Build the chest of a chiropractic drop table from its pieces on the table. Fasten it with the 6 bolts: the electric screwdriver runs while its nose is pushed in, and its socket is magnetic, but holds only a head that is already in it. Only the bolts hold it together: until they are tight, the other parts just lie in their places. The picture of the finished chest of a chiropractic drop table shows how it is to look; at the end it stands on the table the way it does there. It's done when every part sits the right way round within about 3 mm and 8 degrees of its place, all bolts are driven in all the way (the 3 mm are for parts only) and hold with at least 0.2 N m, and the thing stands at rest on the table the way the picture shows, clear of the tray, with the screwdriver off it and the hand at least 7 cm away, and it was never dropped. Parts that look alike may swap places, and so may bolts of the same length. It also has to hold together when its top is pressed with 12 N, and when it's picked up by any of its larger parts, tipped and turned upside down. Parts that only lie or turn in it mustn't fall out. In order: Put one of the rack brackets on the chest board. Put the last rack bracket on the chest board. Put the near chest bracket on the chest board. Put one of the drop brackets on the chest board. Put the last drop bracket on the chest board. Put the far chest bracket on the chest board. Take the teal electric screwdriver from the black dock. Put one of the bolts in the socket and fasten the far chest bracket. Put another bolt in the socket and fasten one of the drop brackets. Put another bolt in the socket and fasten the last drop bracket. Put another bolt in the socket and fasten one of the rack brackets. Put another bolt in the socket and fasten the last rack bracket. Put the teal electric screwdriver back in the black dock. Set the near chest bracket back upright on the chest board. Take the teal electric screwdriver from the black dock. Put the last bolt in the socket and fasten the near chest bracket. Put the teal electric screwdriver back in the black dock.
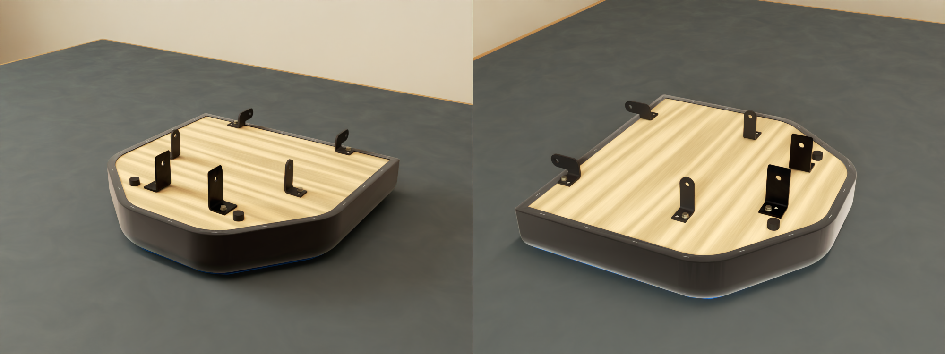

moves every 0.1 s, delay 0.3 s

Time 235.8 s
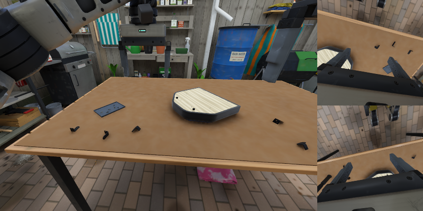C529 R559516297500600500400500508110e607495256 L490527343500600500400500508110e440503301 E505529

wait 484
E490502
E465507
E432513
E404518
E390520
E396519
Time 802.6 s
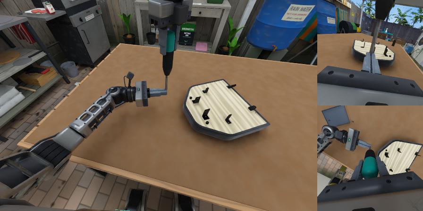C550 R507549347500600500577500564035e558496296 L508593347599500510510500401002e423589276 E504550

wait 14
L500500500500500500514
L500500500500500500508
R500499500
L498501500
L495501500
R501499500500499500500 L490502499500500501500
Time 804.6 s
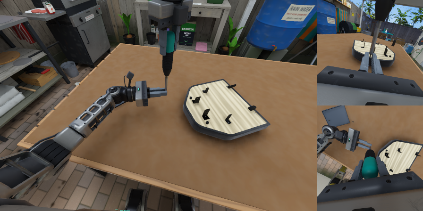C550 R507549347499600500577500564035e558496296 L508593347599500510510500401010e423589276 E504550

R503498499500497499500 L484502498499500502500
R509496495500492499500 L476503499497499506500
R513494490500485499500e516492494 L470503499495499511500
R522493486500477500500 L466503500493499517500
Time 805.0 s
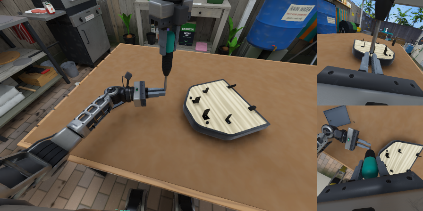C550 R507549347499600500576501565035e559496296 L504593347599501510510499401010e420589275 E504550

R528494484500470500500 L463504500491499521500
R532495482500466500500 L460505501490498524500
R533495480500464500500 L458506502489497526500
R533496479499464500500 L458507502489496527500
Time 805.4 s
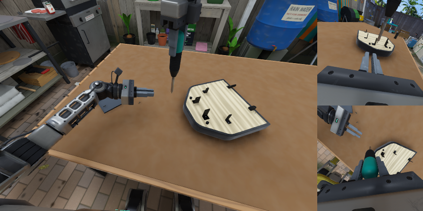C550 R514547342499600500556500583035e566494294 L491595347597521511513493401010e410584275 E504550

R533498479499464500500e535503485 L459509501490496528500
R532500480499464500500 L458509502491495528500
R531501481500465500500 L456509503491494527500
R530505482500466500500 L455510503491493527500
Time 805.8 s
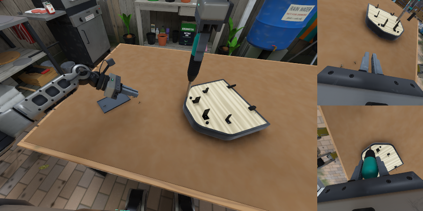C550 R530546333499600500498500600035e586495287 L471598347577563509524484404010e394566279 E504550

R528510483499469500500 L455511502492492528500
R521516486499476500500 L456510502493492528500
R513520490500483500500e514510492 L457511502494492527500
R507521495500491500500 L462515501496493524500
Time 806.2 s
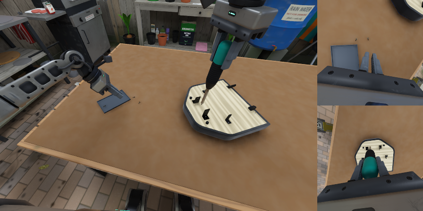C550 R542548326499600500454499589035e597498281 L454602349549587506538484409010e392559282 E504550

R503518498 L468518500497494520500
R501513500 L476520500497496515500
R500507500 L485519501498498510500
R500503500500500500500 L493515501499499505500
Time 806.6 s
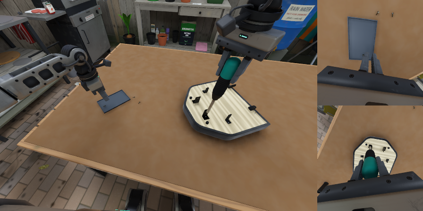C550 R547558322499600500436500577035e605504278 L435609349509600502554496416010e393554286 E504550

R500502499 L498510500
L500506499
hold
hold
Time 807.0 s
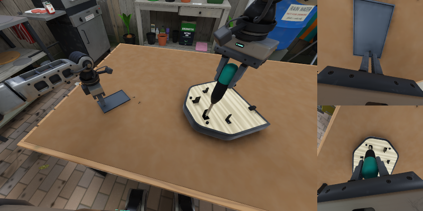C550 R548561322499600500436500577035e605506278 L430615349500600500556500417010e395555287 E504550

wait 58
R500500500
hold
R500502500
R501503500
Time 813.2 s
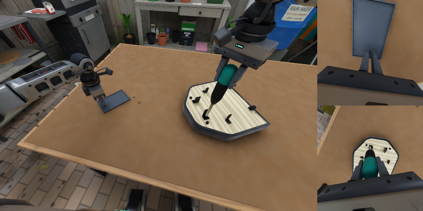C550 R548561322499600500437500577035e605506278 L430616349500600500556500417010e395556287 E504550

R501504500
R500503500
R500502500
R500502500
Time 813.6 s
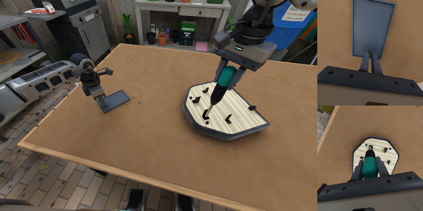C550 R548563322499600500437500577035e605506278 L430616349500600500556500417010e395556287 E504550

hold
R500502499
hold
R500502500
hold
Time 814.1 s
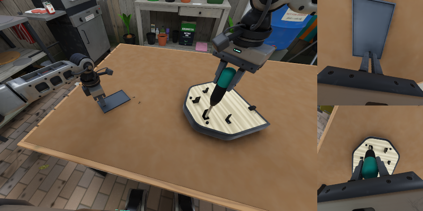C550 R548563322499600500437500577035e606507278 L430616349500600500556500417010e395556287 E504550

hold
hold
hold
hold
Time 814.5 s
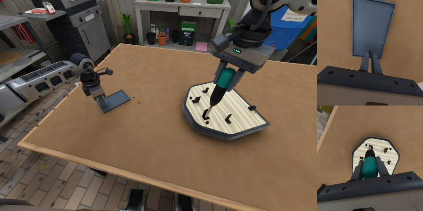C550 R548563322499600500437500577035e606507278 L430616349500600500556500417010e395556287 E504550

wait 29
R500501500
R500500500
R500498500
R500497499
R500496499
hold
R499498500
R499501500
R499502500
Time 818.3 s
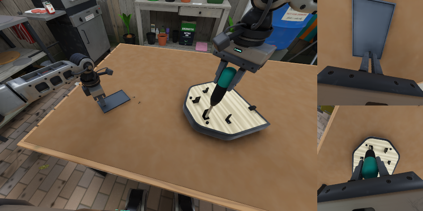C550 R548563322499600499437500577035e606507278 L430616349500600500556500417010e395556287 E504550

R500502500
R500501500
L500500500
R500500500
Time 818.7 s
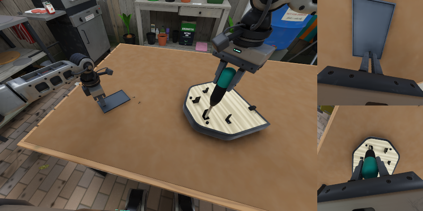C550 R548564322499600499437500577035e605507278 L430616349500600500556500417010e395556287 E504550

hold
hold
hold
hold
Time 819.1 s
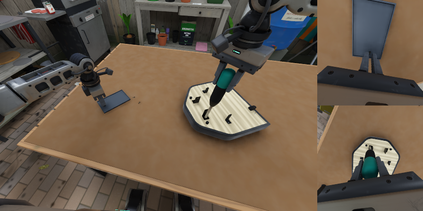C550 R548564322499600499437500577035e606507278 L430616349500600500556500417010e395556287 E504550

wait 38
R500499500
R500502500
R500504500
R500505500
R500507500
R500506500
R500505500
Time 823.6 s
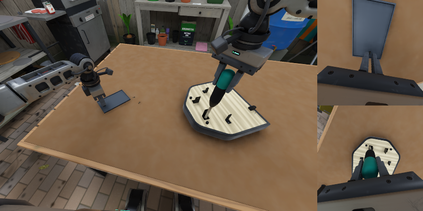C550 R548565322499600499437500577035e606508279 L430616349500600500556500417010e395556287 E504550

hold
hold
hold
R500505500
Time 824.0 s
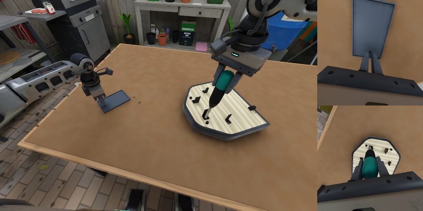C550 R548566322499600499437500577035e606508279 L430616349500600500556500417010e395556287 E504550

hold
hold
hold
hold
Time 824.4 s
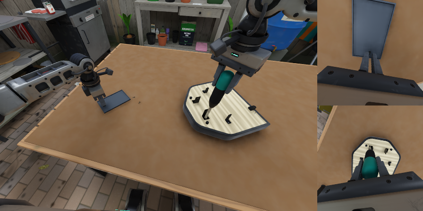C550 R548566322499600499437500577035e606508279 L431616349500600500556500417010e395556287 E504550

R500505500
hold
hold
R501505500
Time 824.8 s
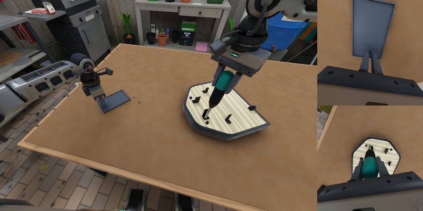C550 R548566322499600499437500577035e606508279 L431616349500600500556500417010e395556287 E504550

hold
hold
R500505500
hold
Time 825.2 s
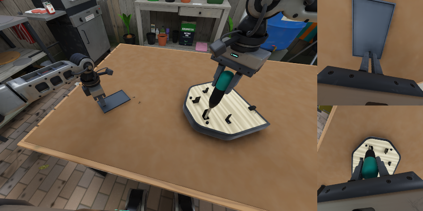C550 R548566322499600499436500577035e606508279 L431616349500600500556500417010e395556287 E504550

R500505500
hold
R500505500
hold
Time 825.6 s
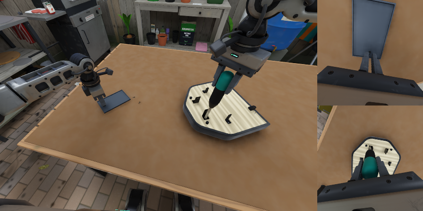C550 R548566322499600499437500577035e606508279 L431616349500600500556500417010e395556287 E504550

hold
hold
R501505499
hold
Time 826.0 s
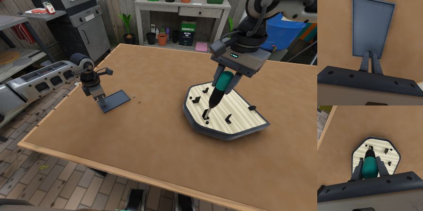C550 R548566322499600499437500577035e606508279 L431616349500600500556500417010e395556287 E504550

hold
hold
R500505500
hold
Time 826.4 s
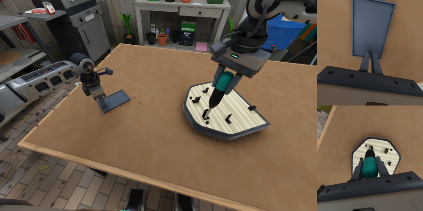C550 R548566322499600500436500577035e606508279 L431616349500600500556500417010e395556287 E504550

hold
R501505500
hold
hold
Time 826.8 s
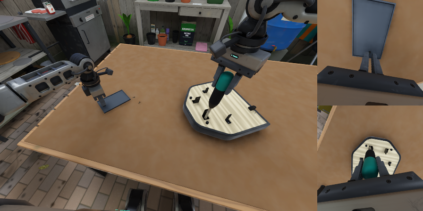C550 R548567322499600500436500577035e606508279 L431616349500600500556500417010e395556287 E504550

hold
hold
hold
hold
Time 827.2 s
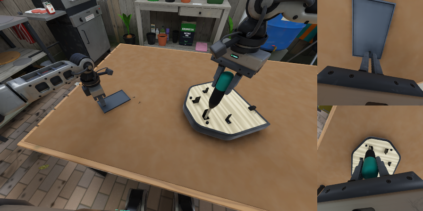C550 R548567322499600500436500577035e606508279 L431616349500600500556500417010e395556287 E504550

hold
hold
hold
hold
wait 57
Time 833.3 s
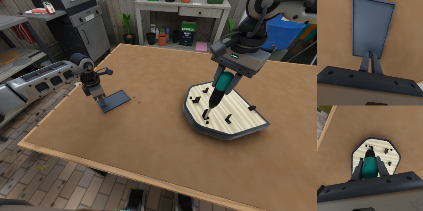C550 R548567322499600500436500577035e606508279 L431616349500600500556500417010e395556287 E504550

hold
hold
hold
hold
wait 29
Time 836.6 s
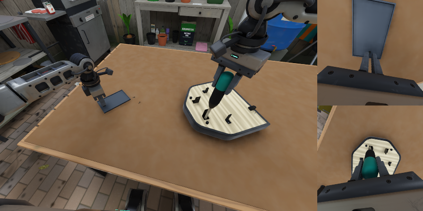C550 R548567322499600500436500577035e606508279 L431616349500600500556500417010e395556287 E504550

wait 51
R500504500 L500501500
R500502500 L499503500500499500500
R501497500 L499506500
R501491500e499493498 L499508500500498500500
R500487500 L499509500
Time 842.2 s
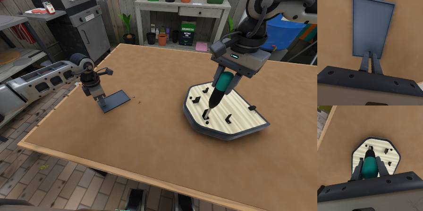C550 R548566322499600500437500577035e606508279 L430616349500600500556500417010e395556287 E504550

R500479500 L499509500
R500480499 L500507500
R500487500 L501505501
R499492500
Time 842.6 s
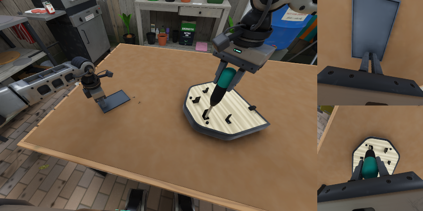C550 R548561322499600499437500577035e605506278 L430620349500600500558500418010e395557287 E504550

hold
hold
L500501500500499500491
hold
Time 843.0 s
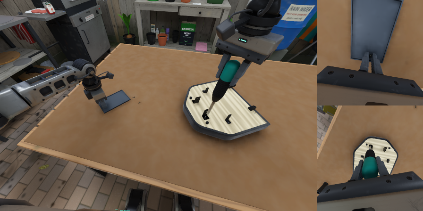C550 R548557322499600499437500577035e605504277 L430621350500600500558500418009e396557287 E504550

L500501499500500500500
hold
hold
hold
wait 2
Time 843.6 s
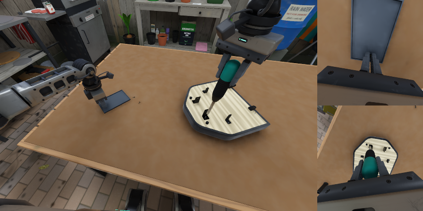C550 R548558322499600499437500577035e605504277 L430621349500600500558500419006e396557287 E504550

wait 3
L500501500
L501501501
L502500501
L504500502
L505499503
L504499503
L503499502500500500514
L502500501500500500505
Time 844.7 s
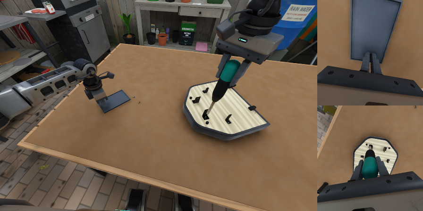C550 R548558322499600499437500577035e605504277 L431621350500600500558500419006e397558288 E504550

hold
hold
hold
hold
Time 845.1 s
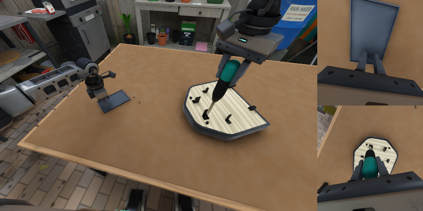C550 R548558322499600499437500577035e605504277 L432621351500600500558500419011e397558288 E504550

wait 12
L500498500
L500496500
L499491500
L499485499500500500503
L498482498
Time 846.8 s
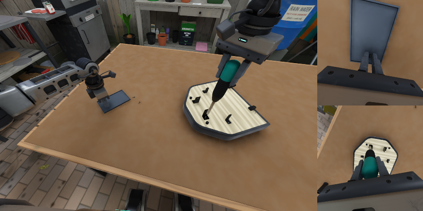C550 R548558322499600499437500577035e605504277 L432620351500600500558500419011e397557288 E504550

L496484497500500500496
L496490497
L497499498
L498505499
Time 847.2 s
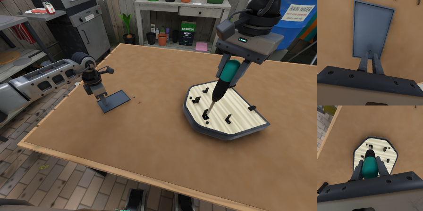C550 R548558322499600499437500577035e605504277 L431613350500600500558500419010e395555288 E504550

L499509499
L500508500
hold
hold
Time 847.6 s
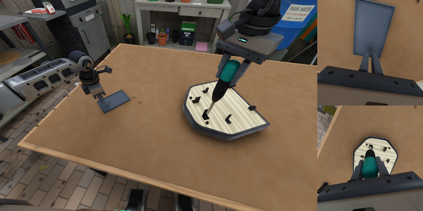C550 R548558322499600499437500577035e605504277 L430615349500600500558500419010e395555287 E504550

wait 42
L500502499
L499504499500499500500
L499507499
L499510499500499500500
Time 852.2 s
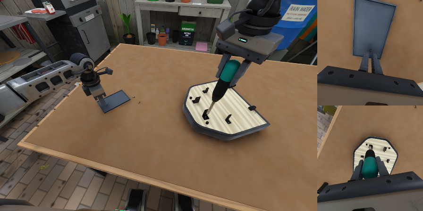C550 R548558322499600499437500577035e605504277 L431616349500600500558500419010e395556287 E504550

L499510499500499500500
L499508500
L500506500
hold
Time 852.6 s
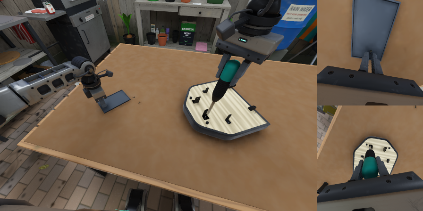C550 R548558322499600499437500577035e605504277 L430620349500600500559500420010e395557286 E504550

L500501500
L500501500500500500490
hold
hold
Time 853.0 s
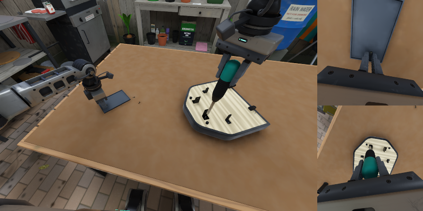C550 R548558322499600499437500577035e605504277 L430621349500600500560500420010e395557286 E504550

hold
hold
hold
hold
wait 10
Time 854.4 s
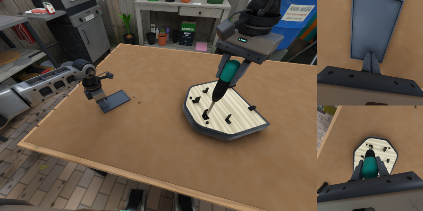C550 R548558322499600499437500577035e605504278 L430621349500600500560500420002e395557287 E504550

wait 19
R499498500 L500500500
R497497498 L500497499
R495494496 L501491499500500499500
R491491492 L506483499501501497500
R487489490 L514478499501503493500
R482486489 L524476499502505486500
R477484490 L535476499504508480500
